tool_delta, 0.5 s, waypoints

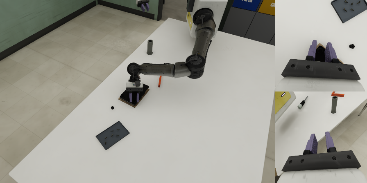R 66 678 1518, 35 43 -84, -92 0 -38, 27. L -20 818 671, -1 71 -70, -100 -1 1, 27. Base. Camera 865, 0 74 67, 100 0 0

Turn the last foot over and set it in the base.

R500500500500500500500 L535520479490490512504
